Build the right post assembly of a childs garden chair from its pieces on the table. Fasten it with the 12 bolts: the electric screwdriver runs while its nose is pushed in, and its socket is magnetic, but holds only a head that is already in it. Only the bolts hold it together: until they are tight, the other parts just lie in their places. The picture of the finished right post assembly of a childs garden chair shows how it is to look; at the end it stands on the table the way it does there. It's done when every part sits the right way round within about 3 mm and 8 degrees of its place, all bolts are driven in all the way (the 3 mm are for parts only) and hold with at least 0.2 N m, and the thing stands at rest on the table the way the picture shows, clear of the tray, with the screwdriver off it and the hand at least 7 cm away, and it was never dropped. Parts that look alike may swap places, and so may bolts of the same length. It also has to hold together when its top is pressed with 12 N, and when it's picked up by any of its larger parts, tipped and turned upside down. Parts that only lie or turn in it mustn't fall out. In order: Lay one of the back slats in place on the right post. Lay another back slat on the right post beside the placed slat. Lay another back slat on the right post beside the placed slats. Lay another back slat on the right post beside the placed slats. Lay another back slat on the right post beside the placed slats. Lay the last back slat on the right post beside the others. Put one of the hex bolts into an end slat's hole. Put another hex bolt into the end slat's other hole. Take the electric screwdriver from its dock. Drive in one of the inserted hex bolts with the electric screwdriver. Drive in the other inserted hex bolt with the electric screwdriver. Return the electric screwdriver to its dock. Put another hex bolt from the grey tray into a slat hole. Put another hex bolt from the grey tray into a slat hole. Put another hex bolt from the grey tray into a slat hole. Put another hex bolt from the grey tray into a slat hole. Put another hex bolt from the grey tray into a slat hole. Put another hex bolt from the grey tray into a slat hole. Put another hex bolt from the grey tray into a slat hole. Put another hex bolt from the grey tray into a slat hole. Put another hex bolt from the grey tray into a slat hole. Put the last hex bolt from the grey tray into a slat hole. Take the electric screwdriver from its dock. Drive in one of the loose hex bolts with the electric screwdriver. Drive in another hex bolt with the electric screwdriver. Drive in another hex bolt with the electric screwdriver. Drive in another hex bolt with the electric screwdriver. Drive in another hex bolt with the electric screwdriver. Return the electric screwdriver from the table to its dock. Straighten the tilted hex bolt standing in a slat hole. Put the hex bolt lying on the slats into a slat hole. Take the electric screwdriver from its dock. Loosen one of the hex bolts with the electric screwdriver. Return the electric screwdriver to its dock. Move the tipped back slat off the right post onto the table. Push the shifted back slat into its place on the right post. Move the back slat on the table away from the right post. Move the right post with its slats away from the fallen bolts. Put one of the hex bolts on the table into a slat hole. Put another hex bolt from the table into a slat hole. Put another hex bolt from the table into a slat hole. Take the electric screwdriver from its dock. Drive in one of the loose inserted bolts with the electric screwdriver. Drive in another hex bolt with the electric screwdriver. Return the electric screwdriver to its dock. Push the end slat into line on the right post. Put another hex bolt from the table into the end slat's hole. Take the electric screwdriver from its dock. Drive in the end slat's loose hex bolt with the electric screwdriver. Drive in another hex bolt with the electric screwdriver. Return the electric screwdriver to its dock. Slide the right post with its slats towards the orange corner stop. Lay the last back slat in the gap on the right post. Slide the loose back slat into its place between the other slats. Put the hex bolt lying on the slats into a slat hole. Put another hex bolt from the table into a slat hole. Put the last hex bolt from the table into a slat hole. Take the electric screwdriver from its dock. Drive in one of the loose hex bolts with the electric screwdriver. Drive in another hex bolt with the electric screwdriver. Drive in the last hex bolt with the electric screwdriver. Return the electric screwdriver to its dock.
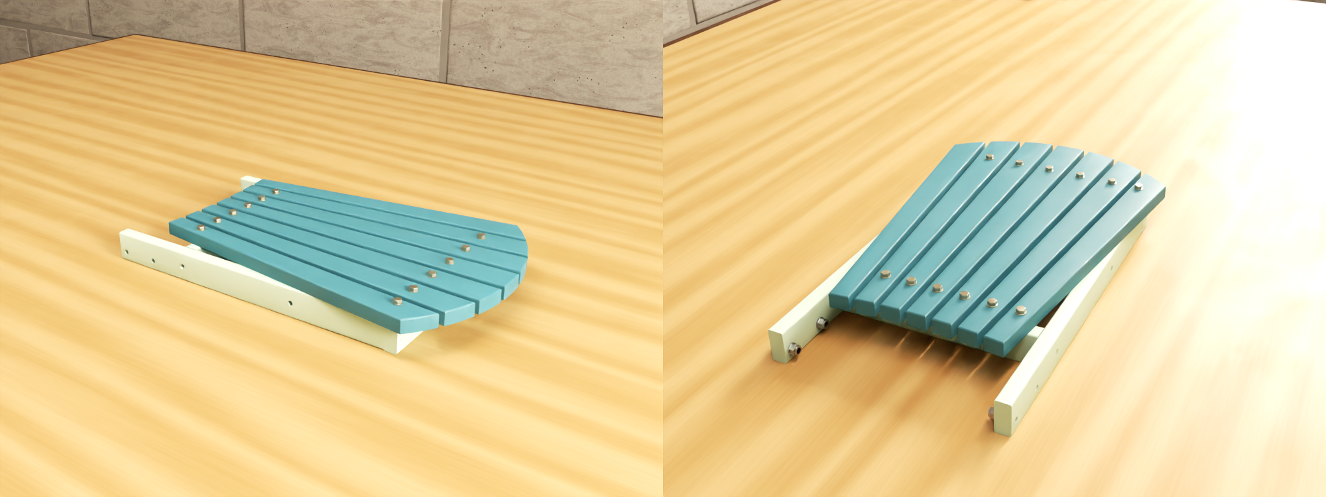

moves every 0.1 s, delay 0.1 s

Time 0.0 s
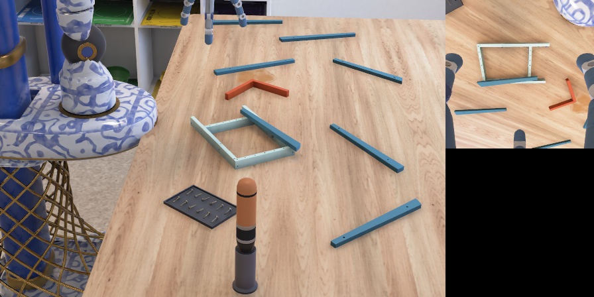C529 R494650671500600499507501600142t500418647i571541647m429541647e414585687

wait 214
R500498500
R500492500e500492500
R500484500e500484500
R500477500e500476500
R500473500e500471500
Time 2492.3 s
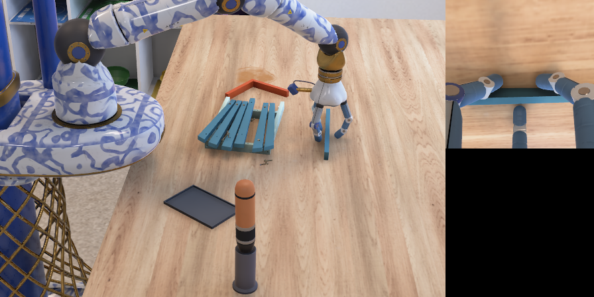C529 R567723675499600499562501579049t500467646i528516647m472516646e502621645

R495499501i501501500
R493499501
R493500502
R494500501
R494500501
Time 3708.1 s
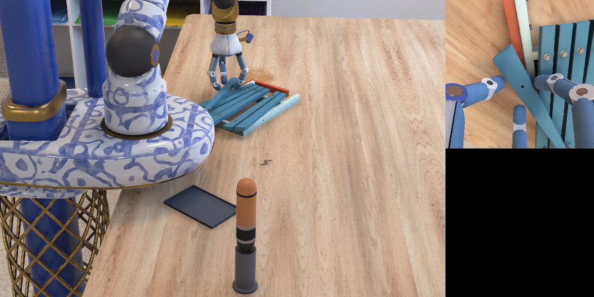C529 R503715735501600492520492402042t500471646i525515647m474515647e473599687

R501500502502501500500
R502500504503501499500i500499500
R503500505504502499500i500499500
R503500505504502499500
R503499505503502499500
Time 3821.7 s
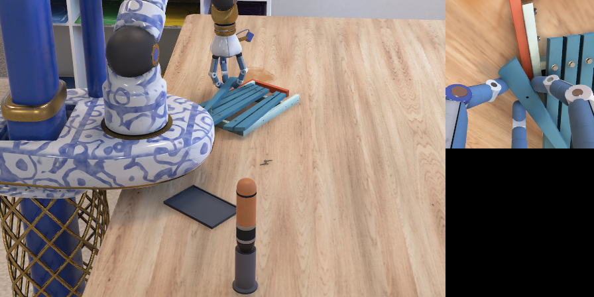C529 R503716739503600499518499402029t500477646i521512646m482510645e472599687

hold
hold
hold
hold
hold
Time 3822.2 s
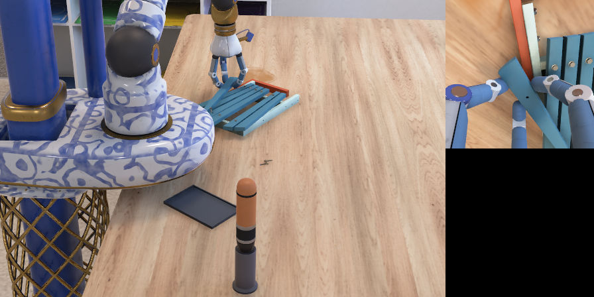C529 R503716739503600499518499402029t500477646i521512646m482510645e472599687

hold
hold
hold
hold
hold
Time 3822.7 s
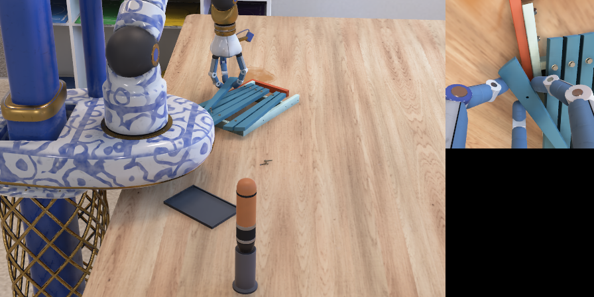C529 R503716739503600499518499402029t500477646i521512646m482510645e472599687

hold
hold
hold
hold
hold
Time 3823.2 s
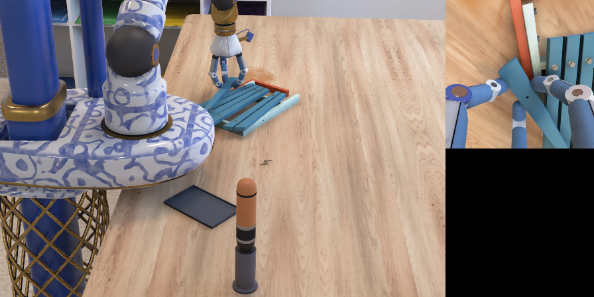C529 R503716739503600499518499402029t500477646i521512646m482510645e472599687

hold
hold
hold
hold
hold
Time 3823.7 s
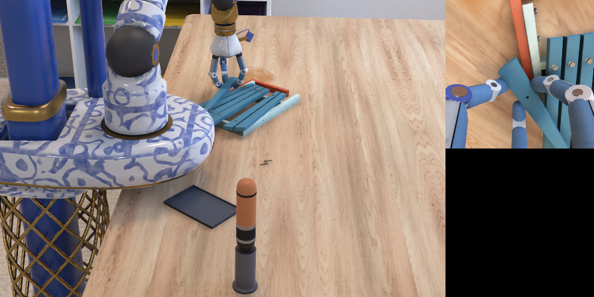C529 R503716739503600499518499402029t500477646i521512646m482510645e472599687

hold
hold
hold
hold
hold
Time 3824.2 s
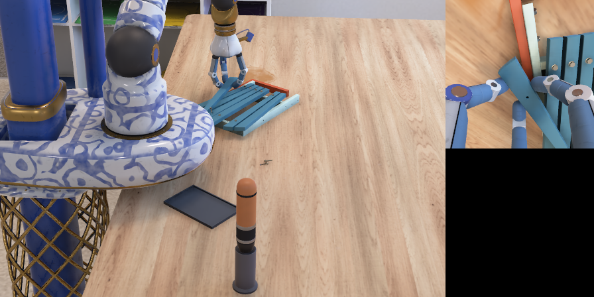C529 R503716739503600499518499402029t500477646i521512646m482510645e472599687

hold
hold
hold
hold
hold
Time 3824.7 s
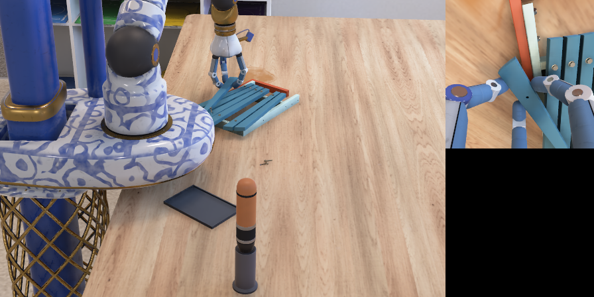C529 R503716739503600499518499402029t500477646i521512646m482510645e472599687

hold
hold
hold
hold
hold
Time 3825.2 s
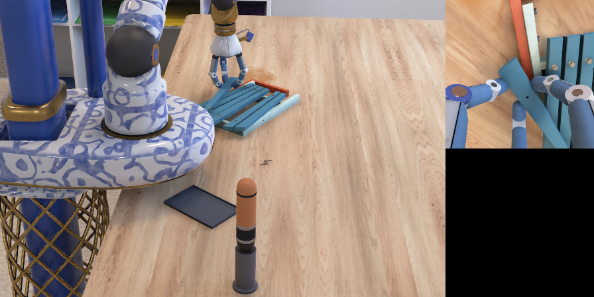C529 R503716739503600499518499402029t500477646i521512646m482510645e472599687

hold
hold
hold
hold
hold
